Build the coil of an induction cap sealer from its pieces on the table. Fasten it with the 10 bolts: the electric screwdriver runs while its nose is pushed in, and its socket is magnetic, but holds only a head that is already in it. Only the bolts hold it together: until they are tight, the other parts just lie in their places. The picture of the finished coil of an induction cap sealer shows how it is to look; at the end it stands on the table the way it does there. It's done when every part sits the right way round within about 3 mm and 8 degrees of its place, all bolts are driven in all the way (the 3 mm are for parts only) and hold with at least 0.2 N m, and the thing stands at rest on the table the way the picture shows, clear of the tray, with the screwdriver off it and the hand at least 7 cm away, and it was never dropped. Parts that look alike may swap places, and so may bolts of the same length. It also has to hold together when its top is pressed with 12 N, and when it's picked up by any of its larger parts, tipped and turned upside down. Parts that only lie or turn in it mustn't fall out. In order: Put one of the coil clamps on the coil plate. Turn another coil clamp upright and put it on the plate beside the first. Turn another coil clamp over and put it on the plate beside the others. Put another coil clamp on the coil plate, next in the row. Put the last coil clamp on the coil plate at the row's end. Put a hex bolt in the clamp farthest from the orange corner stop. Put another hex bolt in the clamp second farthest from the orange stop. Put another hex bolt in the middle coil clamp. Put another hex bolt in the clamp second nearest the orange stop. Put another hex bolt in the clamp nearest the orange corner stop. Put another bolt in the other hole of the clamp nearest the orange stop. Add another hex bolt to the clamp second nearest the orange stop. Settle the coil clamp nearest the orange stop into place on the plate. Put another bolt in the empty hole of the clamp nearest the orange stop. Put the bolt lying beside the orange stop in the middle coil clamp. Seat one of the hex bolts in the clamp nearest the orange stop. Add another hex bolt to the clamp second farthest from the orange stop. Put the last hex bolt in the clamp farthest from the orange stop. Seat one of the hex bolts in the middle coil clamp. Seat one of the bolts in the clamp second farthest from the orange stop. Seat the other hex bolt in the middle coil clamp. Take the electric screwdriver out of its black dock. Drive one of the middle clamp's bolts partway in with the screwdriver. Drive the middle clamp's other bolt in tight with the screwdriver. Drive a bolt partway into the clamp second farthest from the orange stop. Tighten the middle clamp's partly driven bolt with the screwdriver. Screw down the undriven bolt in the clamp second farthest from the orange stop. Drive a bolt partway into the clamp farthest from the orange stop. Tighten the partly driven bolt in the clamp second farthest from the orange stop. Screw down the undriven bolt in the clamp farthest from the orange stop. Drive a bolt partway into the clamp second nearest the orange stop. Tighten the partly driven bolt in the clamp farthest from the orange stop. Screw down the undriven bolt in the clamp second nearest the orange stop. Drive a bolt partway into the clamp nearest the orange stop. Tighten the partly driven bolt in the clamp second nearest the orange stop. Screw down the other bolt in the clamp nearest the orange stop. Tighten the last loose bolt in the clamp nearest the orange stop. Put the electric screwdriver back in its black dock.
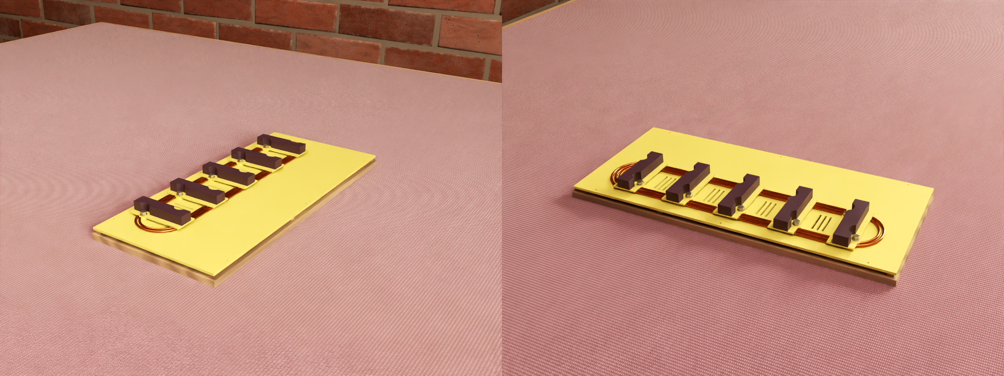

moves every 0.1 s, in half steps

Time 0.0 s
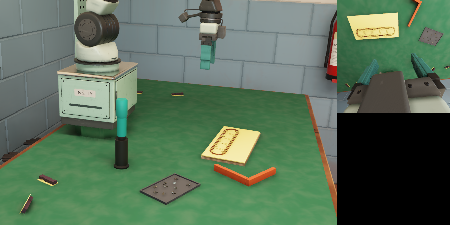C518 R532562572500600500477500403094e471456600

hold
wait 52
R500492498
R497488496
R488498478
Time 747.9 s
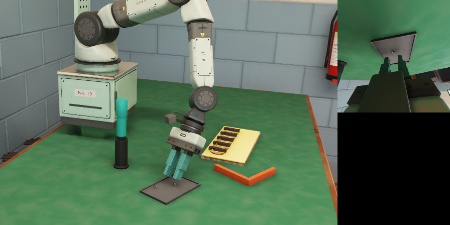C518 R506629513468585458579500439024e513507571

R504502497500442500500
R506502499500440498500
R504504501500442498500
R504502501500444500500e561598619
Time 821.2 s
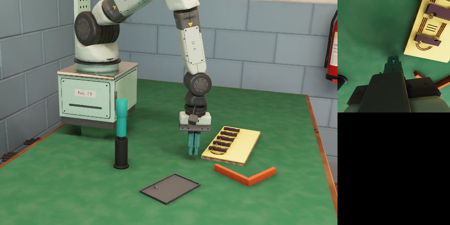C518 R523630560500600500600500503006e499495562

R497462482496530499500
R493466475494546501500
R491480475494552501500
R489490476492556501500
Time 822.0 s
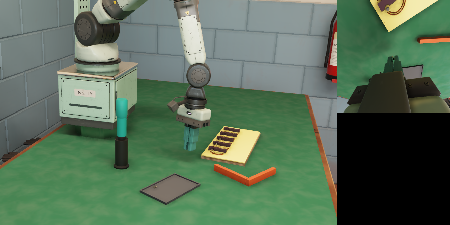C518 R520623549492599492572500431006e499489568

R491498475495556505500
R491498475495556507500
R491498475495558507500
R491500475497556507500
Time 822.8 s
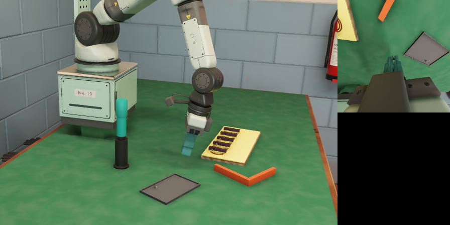C518 R516623538477597502493500400006e501494566

R489500476501556508500
R489500476501556508500
R491502475501556506500
R491502473503558506500
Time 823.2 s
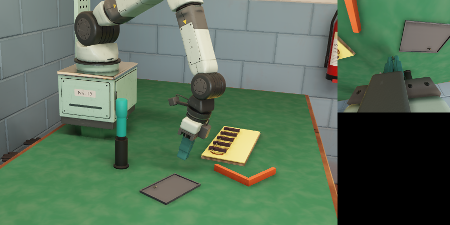C518 R514623533475596514452500412006e500498561

R493500475505556507500
R491502475505556507500
R491502475505558505500
R491502475507558505500
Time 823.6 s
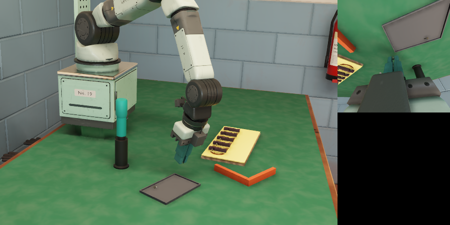C518 R512623528480594528419500441006e497503554

R494502477507556503500
R491504475507556503500
R491504475507556503500
R491504475509558502500
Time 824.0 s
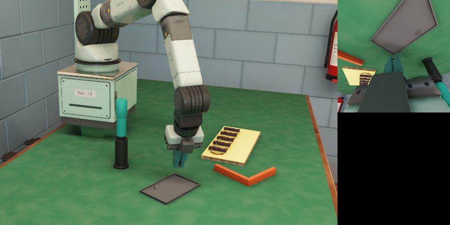C518 R510624522492592539402500481006e493507548

R492504477508558501500
R491504475508556499500
R491506475508556499500
R493508475508556499500
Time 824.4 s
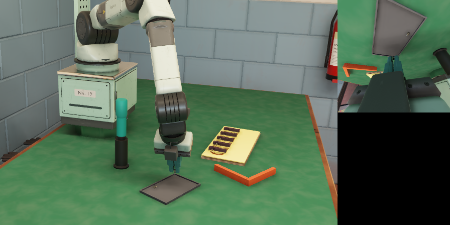C518 R509625517511589544403500524006e486510541

R496508476508556499500
R493510473506558497500
R491516471505558495500
R489526476505546495500
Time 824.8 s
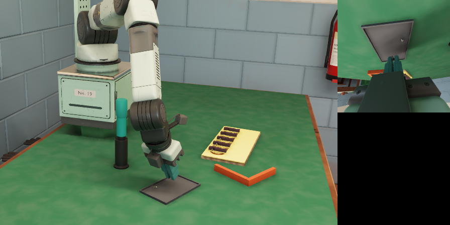C518 R507628511531586539422500562006e478512536

R492534481504530497500
R498530490502514500500
R499518496
R500508500
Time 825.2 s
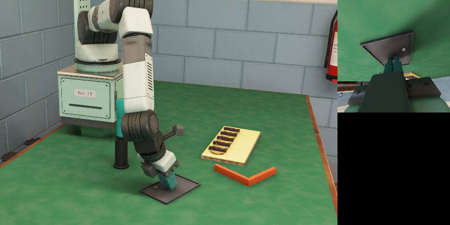C518 R506633509535586538428499569006e475516533

R500502500498500498500
hold
R498500500500500500500
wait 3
R502500500500500500516
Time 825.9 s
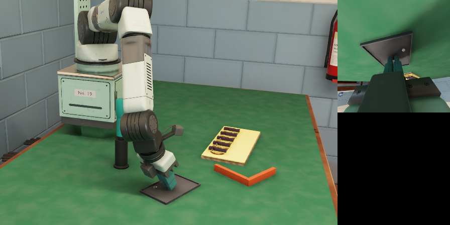C518 R506633509536586537428500569006e475516533

hold
hold
hold
hold
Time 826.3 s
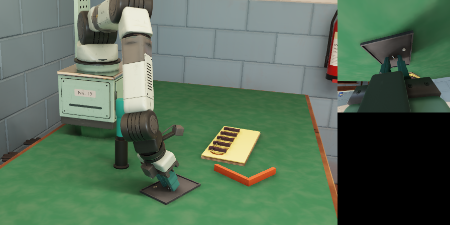C518 R506633509536586537428500569022e475516533

hold
hold
hold
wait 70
R498494500500498500500
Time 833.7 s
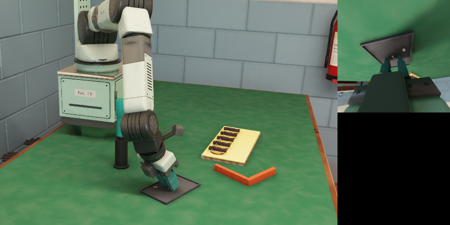C518 R506633509536586537428500569022e475516533

R498488500500492500500
R498488500504476497500
R496492503507458497500
R494494503507446497500
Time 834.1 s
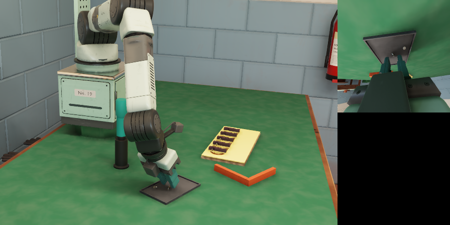C518 R506631509530584545417500555022e476519533

R494496501509444496500
R494496501509444496500
R494498501509444496500
R496498501510444498500
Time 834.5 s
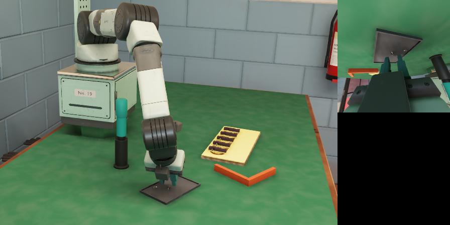C518 R504630509510580559401500516022e479529532

R496498501510444500500
R496496501509444502500
R494496499509444502500
R494496499511444502500
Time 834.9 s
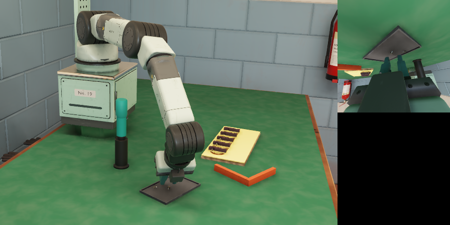C518 R503629509483576563404500473022e485540535

R496498499511444504500
R498498498509444504500
R498498498507444507500
R498498498505444507500
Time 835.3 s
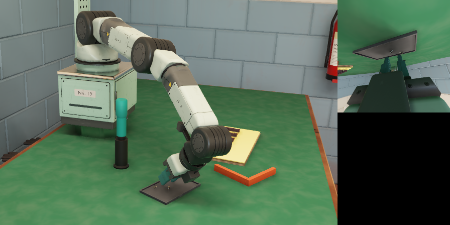C518 R503629509454570555423500436022e492551539

R498498498505444507504
R500496498506444509500
R499496496506444509500
R500498498504444509497
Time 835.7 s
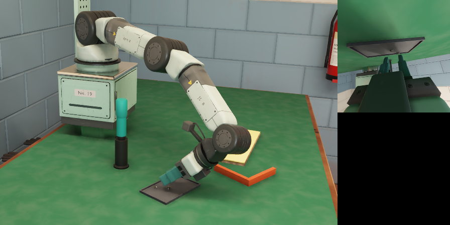C518 R502628508431565533457500410026e501550546

R502498498501444508500
R502500498502444510500
R504500497500444510500
R504500499500444510500
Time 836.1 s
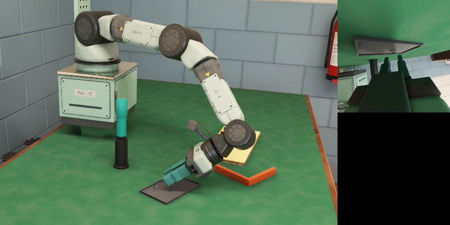C518 R502628508419559501498500400024e511541557

R502500500499444508500
R502502498498444509500
R504502497496444509500
R504502499496444509500
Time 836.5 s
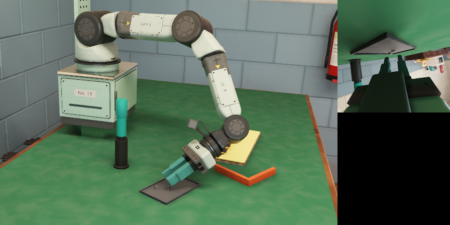C518 R503628507422553466540500408024e519534570

R502502500495444507500
R504502499493444507500
R504502499493444507500
R504502499493444505500
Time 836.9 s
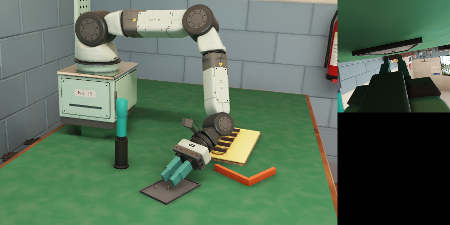C518 R503629507441547434575500434024e527532587

R504502499491446504500
R504506501491450504500
R502510502493456503500
R502510502496472503500
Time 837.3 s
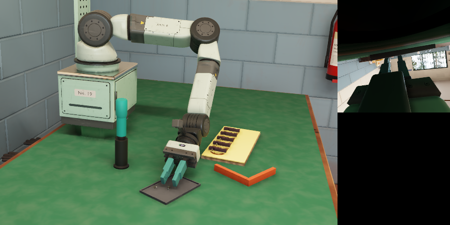C518 R504630507469541414594500466024e531548614

R502508502
R500506500
hold
R500502500
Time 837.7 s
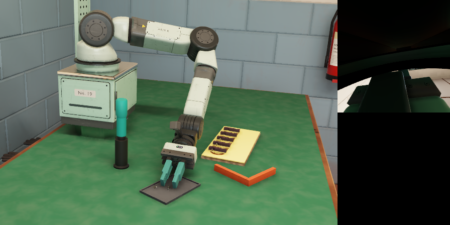C518 R504632507472540413595500470024e530553618

hold
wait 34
R502498498
hold
hold
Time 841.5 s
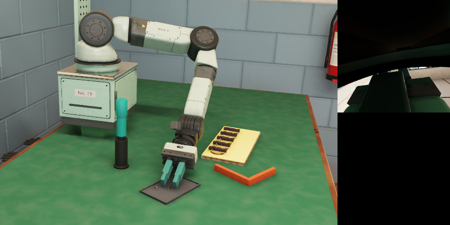C518 R504632507472540413595500470024e530552617

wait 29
R500500500500500500484
hold
hold
hold
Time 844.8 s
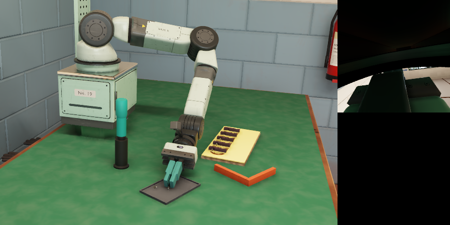C518 R504632507472540413595500470006e530552617

hold
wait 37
R500492500
R500482502
R506474513502500498500
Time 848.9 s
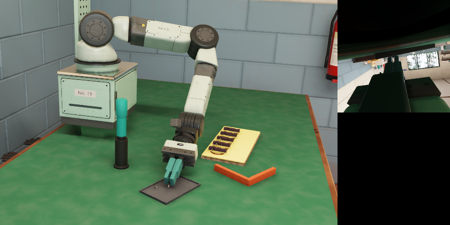C518 R504629507472541413595500470006e531551618

R515466528506500497500
R524466542510500498500
R526476554514500497500
R527484560519502494500
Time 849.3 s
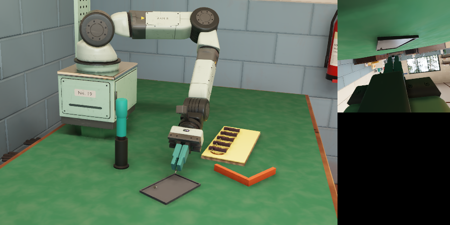C518 R510623518474549417595500470006e531537622

R529490560523502492500
R531492559525502491500
R529494560527502493500
R531496559527502491500
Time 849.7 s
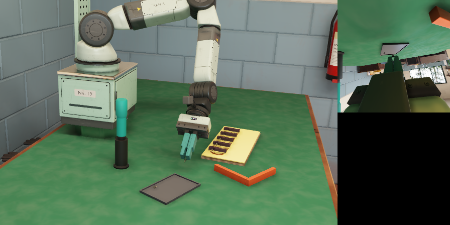C518 R517621531476565428595500469006e528516618

R531498559527502491500
R530498562527502493500
R530498562527502491500
R532500563527502491500
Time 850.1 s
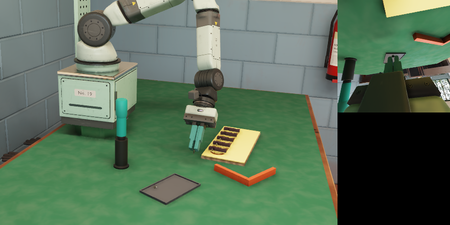C518 R523621545481580443595500468006e522501609

R532500561527502491500
R532502561527502491500
R531504559527502491500
R531504559527500491500
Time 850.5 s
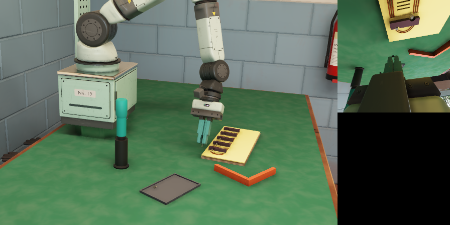C518 R531621558486590460594500467006e516492600

R530504562527500491500
R531504566527502491500
R532504565527502491500
R532504563527502491500
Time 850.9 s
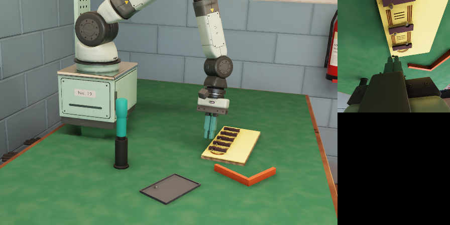C518 R538622572492597478594500466006e512489592

R530504562527502491500
R530506562527500491500
R530506564527500491500
R532506563527502491500
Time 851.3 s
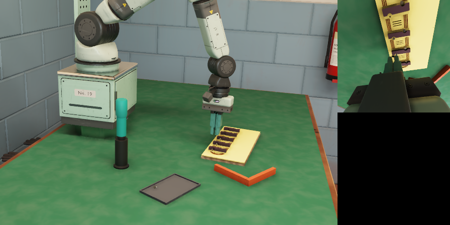C518 R544622586499600497594500465006e509490583

R534508565526502489500
R532512565521502492500
R530512562515500495500
R526518554511500496500
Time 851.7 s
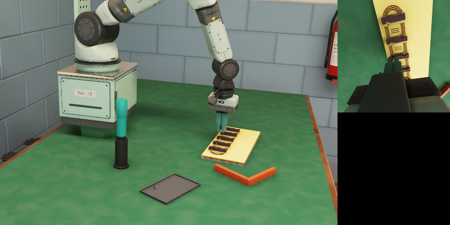C518 R551625599504599512593500464006e510495579

R520524541507500497500
R511522526
R504516511
R501508504
